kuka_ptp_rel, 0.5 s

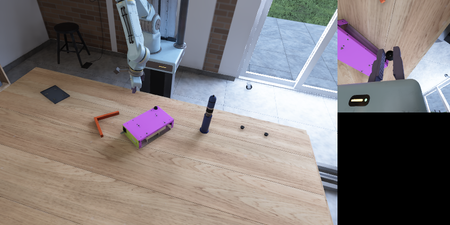R joints 9 40 29 118 -65 40 -67, 511 69 153, 9 -14 -99, -88 -47 -1, 18. Torso joints 567. Base. Camera 1325 427 825, -71 -14 -69, -26 96 7

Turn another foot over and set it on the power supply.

PTP_REL {A1 -27.19, A2 4.07, A3 -12.64, A4 -5.40, A5 -23.52, A6 13.98, A7 15.63}
GRIP(13.3)
